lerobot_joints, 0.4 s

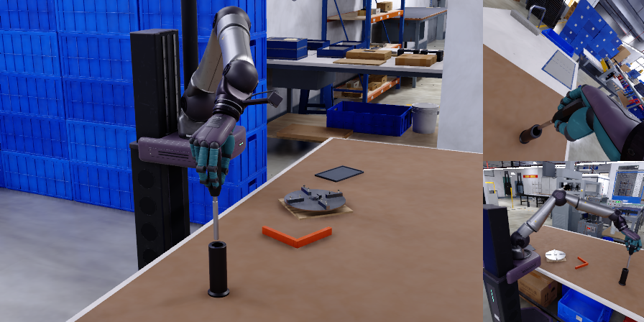R joints 38 44 -24 63 -17 43 52, 433 -580 262, 0 -11 -99, -6 -99 11, 20, tips 16 30 124, 23 63 124, 7 67 124, -10 43 56, -22 42 50. Torso joints 635. Base. Camera 1046 -1686 682, -43 86 -29, 90 44 -1
{"j1.pos": 38.0, "j2.pos": 44.2, "j3.pos": -23.7, "j4.pos": 62.9, "j5.pos": -16.6, "j6.pos": 42.9, "j7.pos": 51.7, "grip.pos": 21, "thumb_x.pos": 15.8, "thumb_y.pos": 29.8, "thumb_z.pos": 123.6, "index_x.pos": 23.4, "index_y.pos": 63.5, "index_z.pos": 124.3, "middle_x.pos": 6.7, "middle_y.pos": 66.6, "middle_z.pos": 124.5, "ring_x.pos": -9.9, "ring_y.pos": 42.8, "ring_z.pos": 55.6, "little_x.pos": -21.8, "little_y.pos": 42.1, "little_z.pos": 50.5, "t1.pos": 634.6, "forward.pos": 0.0, "left.pos": 0.0, "turn_left.pos": 0.0}

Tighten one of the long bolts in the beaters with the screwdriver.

{"j1.pos": 33.2, "j2.pos": 39.6, "j3.pos": -26.2, "j4.pos": 69.3, "j5.pos": -18.4, "j6.pos": 43.1, "j7.pos": 55.1, "grip.pos": 6, "thumb_x.pos": 18.0, "thumb_y.pos": 57.8, "thumb_z.pos": 112.6, "index_x.pos": 21.5, "index_y.pos": 52.7, "index_z.pos": 120.8, "middle_x.pos": 5.9, "middle_y.pos": 51.8, "middle_z.pos": 118.2, "ring_x.pos": -10.2, "ring_y.pos": 42.4, "ring_z.pos": 56.1, "little_x.pos": -21.3, "little_y.pos": 42.1, "little_z.pos": 50.3, "t1.pos": 634.7, "forward.pos": 0.0, "left.pos": 0.0, "turn_left.pos": 0.0}
